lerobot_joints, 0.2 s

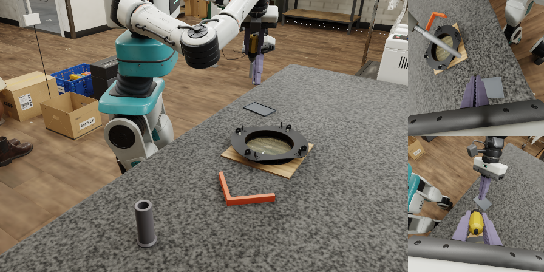R joints 76 43 -59 112 -81 85 -23, 418 -70 1051, 0 49 -87, 100 0 0, 29. L joints 75 44 -89 103 -84 57 -80, 444 57 889, -1 -53 -85, -74 58 -35, 3. Torso joints 385. Base. Camera 377 -1290 1400, -9 87 -49, 99 10 0
{"right_j1.pos": 75.6, "right_j2.pos": 43.2, "right_j3.pos": -59.5, "right_j4.pos": 111.5, "right_j5.pos": -80.6, "right_j6.pos": 85.4, "right_j7.pos": -22.9, "right_grip.pos": 23, "left_j1.pos": 74.7, "left_j2.pos": 43.6, "left_j3.pos": -88.6, "left_j4.pos": 102.9, "left_j5.pos": -84.1, "left_j6.pos": 56.9, "left_j7.pos": -79.6, "left_grip.pos": 2, "t1.pos": 385.1, "forward.pos": 0.0, "left.pos": 0.0, "turn_left.pos": 0.0}

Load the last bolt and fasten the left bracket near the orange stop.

{"right_j1.pos": 75.7, "right_j2.pos": 43.2, "right_j3.pos": -59.4, "right_j4.pos": 111.6, "right_j5.pos": -80.5, "right_j6.pos": 85.5, "right_j7.pos": -22.9, "right_grip.pos": 14, "left_j1.pos": 72.9, "left_j2.pos": 46.7, "left_j3.pos": -86.8, "left_j4.pos": 104.9, "left_j5.pos": -80.5, "left_j6.pos": 54.1, "left_j7.pos": -70.8, "left_grip.pos": 0, "t1.pos": 385.2, "forward.pos": 0.0, "left.pos": 0.0, "turn_left.pos": 0.0}
